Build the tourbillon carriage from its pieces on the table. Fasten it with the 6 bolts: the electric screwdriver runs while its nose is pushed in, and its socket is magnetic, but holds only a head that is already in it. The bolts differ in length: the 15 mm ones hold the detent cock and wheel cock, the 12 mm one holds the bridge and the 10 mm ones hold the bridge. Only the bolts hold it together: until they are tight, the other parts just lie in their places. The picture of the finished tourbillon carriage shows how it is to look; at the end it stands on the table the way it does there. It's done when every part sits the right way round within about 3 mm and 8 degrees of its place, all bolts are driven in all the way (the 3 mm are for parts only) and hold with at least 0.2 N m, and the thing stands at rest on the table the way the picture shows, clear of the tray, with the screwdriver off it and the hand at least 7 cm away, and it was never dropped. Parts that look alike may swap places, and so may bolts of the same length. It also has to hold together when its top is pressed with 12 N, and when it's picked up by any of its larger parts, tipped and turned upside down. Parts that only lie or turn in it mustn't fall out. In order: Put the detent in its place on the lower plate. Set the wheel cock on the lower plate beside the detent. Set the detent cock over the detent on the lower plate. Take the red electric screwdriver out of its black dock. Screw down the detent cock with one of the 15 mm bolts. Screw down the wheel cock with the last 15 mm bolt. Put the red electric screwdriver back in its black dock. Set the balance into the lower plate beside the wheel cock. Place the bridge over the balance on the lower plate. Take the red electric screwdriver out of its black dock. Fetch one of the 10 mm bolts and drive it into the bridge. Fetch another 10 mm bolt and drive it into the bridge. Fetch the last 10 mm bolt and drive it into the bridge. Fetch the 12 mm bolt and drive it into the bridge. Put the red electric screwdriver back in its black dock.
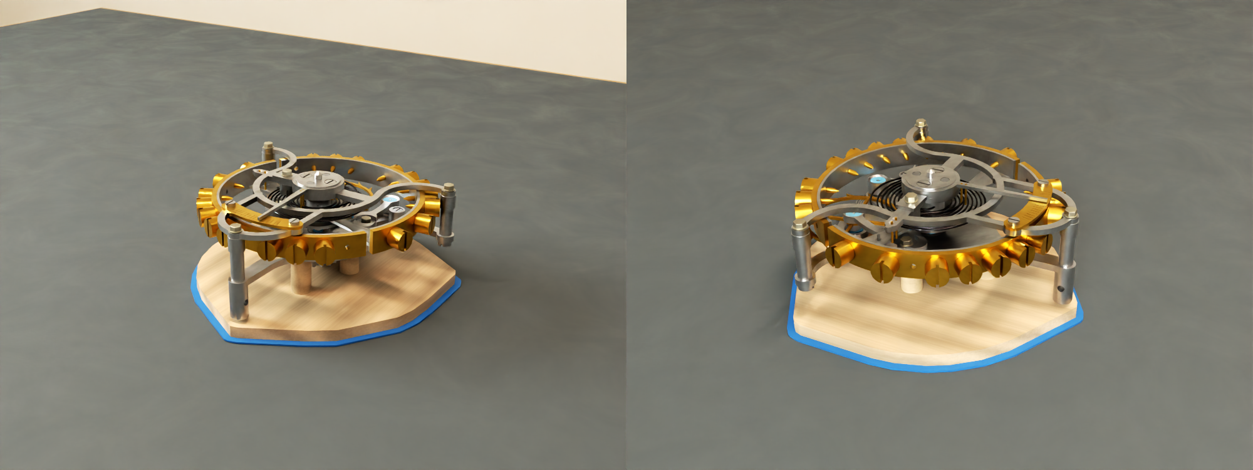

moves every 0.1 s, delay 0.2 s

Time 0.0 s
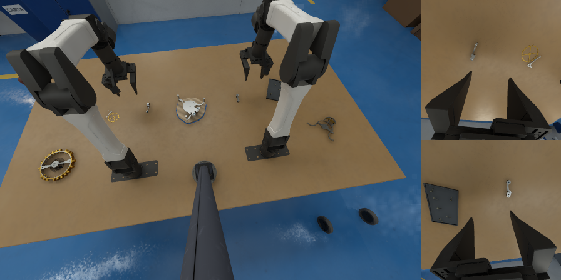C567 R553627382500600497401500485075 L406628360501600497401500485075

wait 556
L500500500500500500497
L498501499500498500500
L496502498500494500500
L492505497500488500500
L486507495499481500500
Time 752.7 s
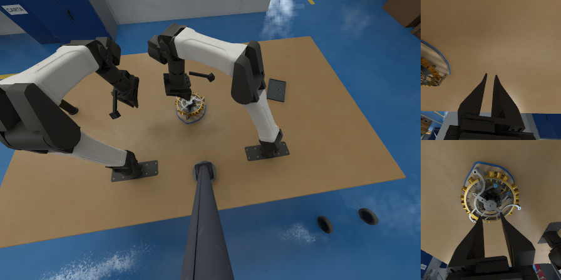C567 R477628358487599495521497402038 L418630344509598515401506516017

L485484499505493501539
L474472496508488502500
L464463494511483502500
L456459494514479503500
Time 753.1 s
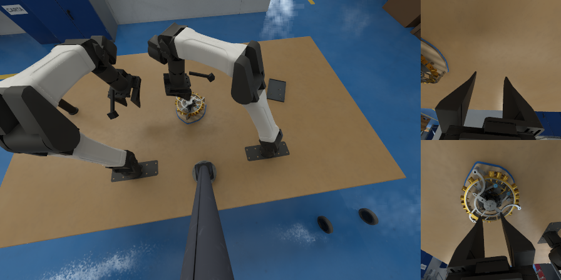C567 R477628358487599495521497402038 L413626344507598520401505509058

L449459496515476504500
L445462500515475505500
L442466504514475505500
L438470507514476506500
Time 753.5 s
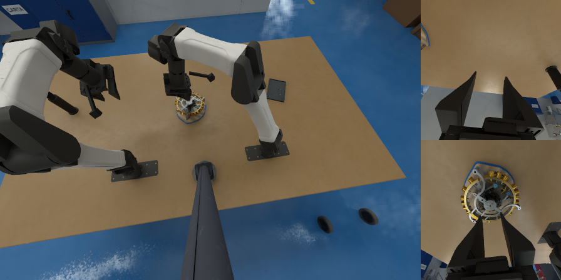C567 R477628358487599495521497402038 L397612343495593537401501483058

L435474509514476506500
L433479510513477507500
L432485511511479506500
L431491512510481506500
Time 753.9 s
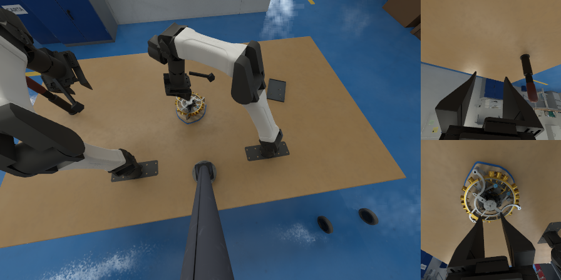C567 R477628358487599495521497402038 L375603346476585547410500456058

L430497512509482506500
L429501510509483507500
L430504507508485507500
L433505506507486506500
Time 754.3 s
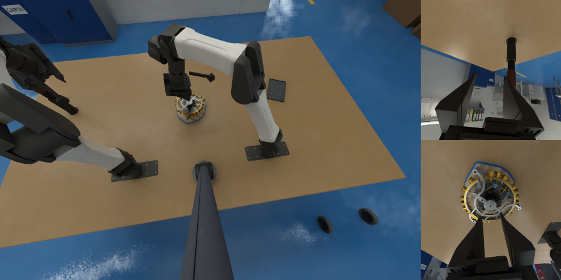C567 R477628358487599495521497402038 L352602350460577550422500438058

L442507506506488505500
L454509507504492503500
L467510507503495502500
L478509506
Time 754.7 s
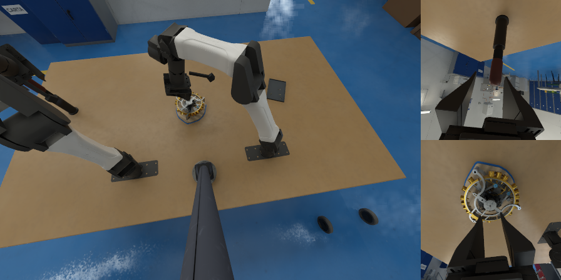C567 R477628358487599495521497402038 L332604353449571549431500428058

L487506504
L493502503
hold
hold
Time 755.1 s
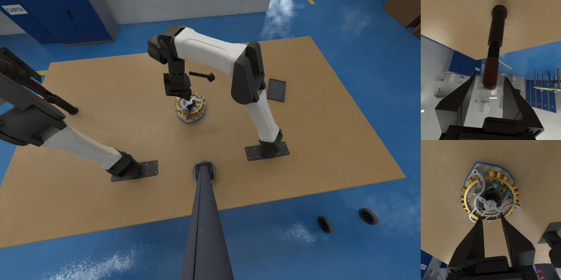C567 R477628358487599495521497402038 L327607354448570548432500426058

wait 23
L496501502
L494503504
L491506506
L487509508501499500500
L486511510
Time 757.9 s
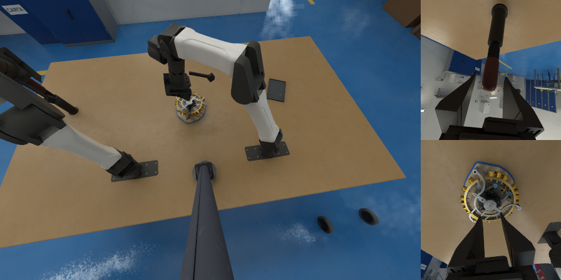C567 R477628358487599495521497402038 L326608355448570548433500426058

L485512510501499501500
L487510508
L490507507
L493504505
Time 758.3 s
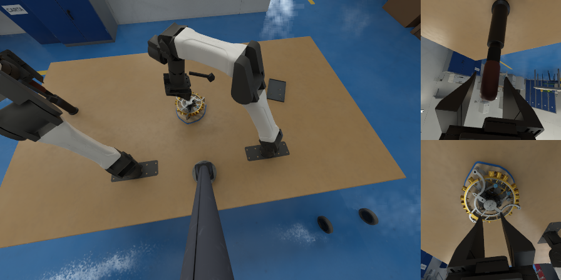C567 R477628358487599495521497402038 L322612358447570548433500426058

L495502502501499500500
hold
L497500501
L497500501501500500460
L497500501501500500460
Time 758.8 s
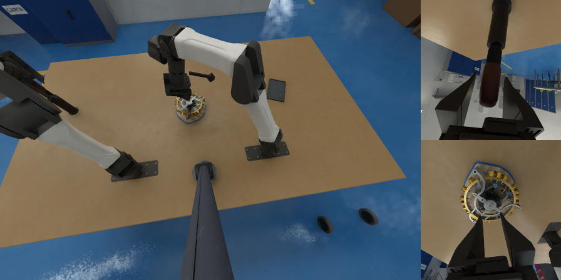C567 R477628358487599495521497402038 L321613359447570548433501426058

L498500501500499500460
L498500501500499500466
hold
hold
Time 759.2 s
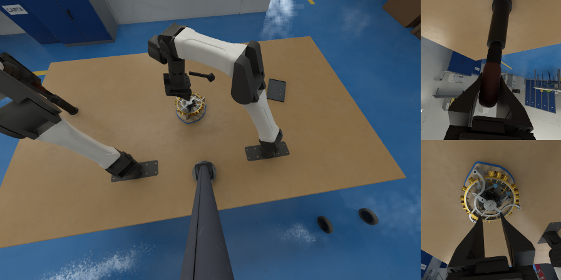C567 R477628358487599495521497402038 L320613359447570549433501426035

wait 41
R500501500500500499473
R503501503500501499500 L495490503502500503500
R508502509 L491475506505500506500
R516504517500502499500 L491464506506500507500
R527505529501504498500 L492455507506500507500
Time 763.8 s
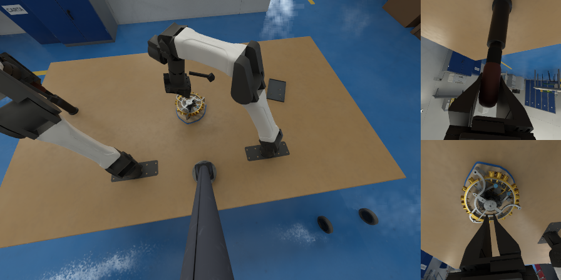C567 R478629359487599495520497402011 L320613359447569549433501426035

R537503539501506498500 L492450506
R545502545502506498500 L491445503
R550501545502506499500 L493441504
R553502543502506498500 L493440505
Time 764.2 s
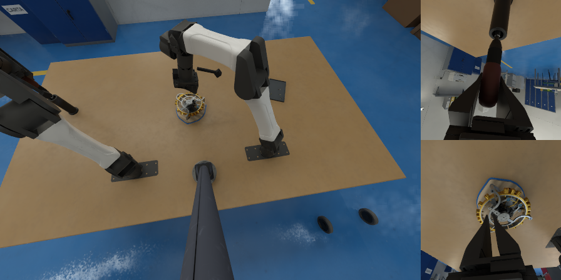C567 R489631371490599496514497401011 L320604359447569549433501426035

R555502539501507498500 L494442506
R558502535501507498500 L495445505
R560503531500507498500 L502450510506501506500
R561504528500507497500 L511455517507503506500
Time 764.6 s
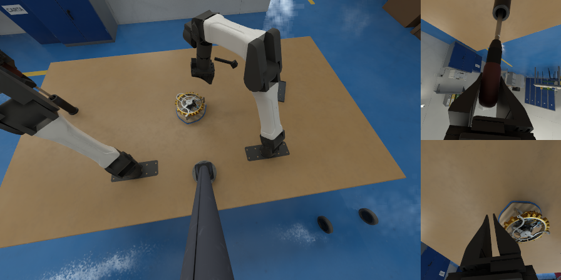C567 R508632385492600498506499400011 L320590360447569549433501426035

R562505524500506497500 L524462530508506506500
R564505521500506497500 L535468540509508506500
R565504517500506498500 L543473547510510505500
R565504514500507498500 L549472548510511505500
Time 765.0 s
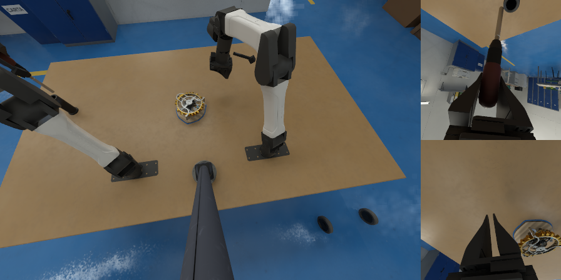C567 R529635394496600498498498400011 L328583367449568554429503430035

R567505509500507497500 L553471545511511505500
R568506506499507497500 L556470541512511505500
R568506502499507498500 L559471537513511504500
R569507498499507498500 L562472535513511504500
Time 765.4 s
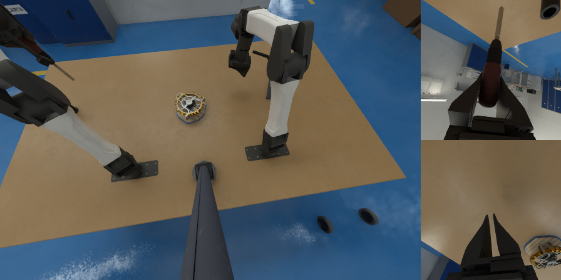C567 R552637398499600498489498401011 L347582381458566563420506440035

R569507492498507498500 L564473533513511503500
R568507488498506498500 L565475531513511502500
R563508485498506498500 L565476527513511501500
R557509483498506499500 L566477523513511501500
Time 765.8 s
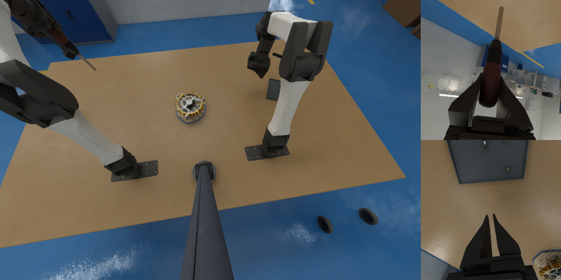C567 R575640396501600496480496402011 L369581391469562572413511452035

R547512484498505499500 L568476518513512500500
R535514487499504499500 L570476515514512500500
R523513491 L571475511514511499500
R512510495 L571476508514511498500
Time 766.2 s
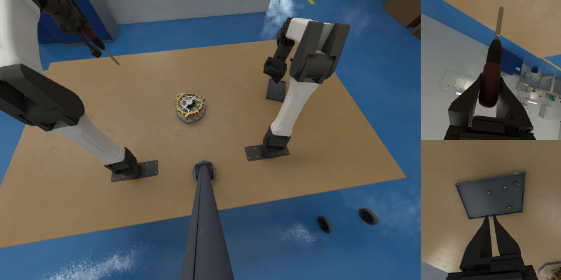C567 R592644391502600493474494404011 L393581396482560578407515466035

R505506498 L571477504514512497500
L570478500514512496500
R501500500 L569479496513512496500
L569479493513512495500
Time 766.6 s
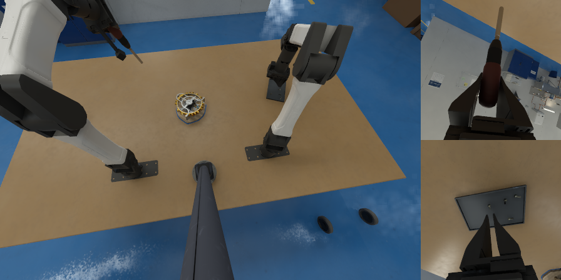C567 R595647390502600493473494404011 L417582396496556583404521481035

L569479490513512494500
L569478486513512493500
L567478482513512493500
L565478477513512492500
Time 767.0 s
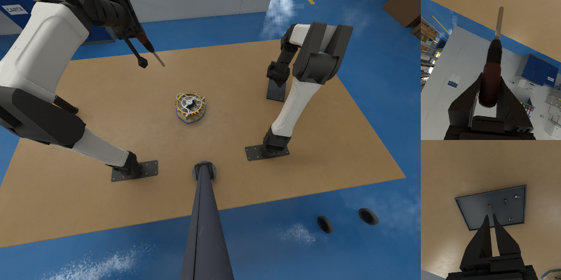C567 R595647390502600493473494404011 L441584390511554584403526496035

L563478474512512491500
L562479471512512490500
L560480468511513489500
L558482464511513488500
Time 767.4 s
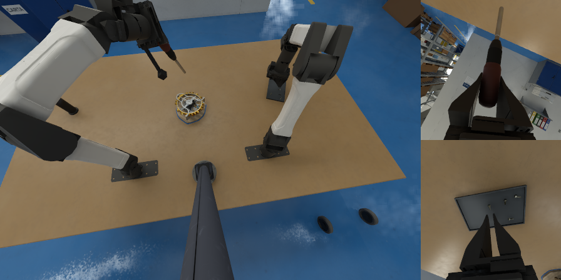C567 R595647390502600493473494404011 L462586380527550582406531512035

L555484460510513488500
L553484457510513487500
L548484457509513487500
L543482459508512487500
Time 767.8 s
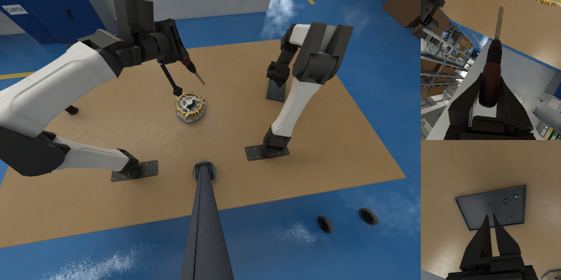C567 R595647390502600493473494404011 L480589364544546577412538528035

L535480467508509488500
L526478477508506488500
L517476488508503489500
hold
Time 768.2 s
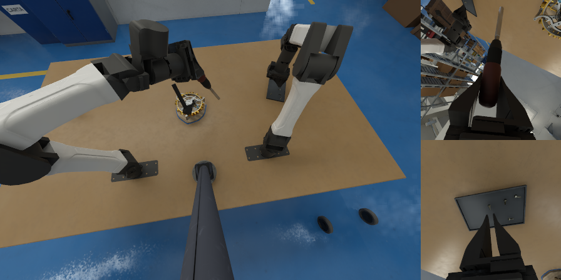C567 R595647390502600493473494404011 L492593350556544570418543539035

L507472503
hold
hold
hold
